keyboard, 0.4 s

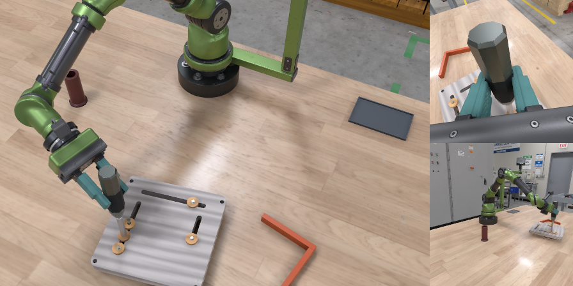R -183 765 506, 68 42 -60, -66 -1 -75, 31. Camera 957, 0 77 64, 100 -1 0

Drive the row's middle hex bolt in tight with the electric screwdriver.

> d1 f1 x31
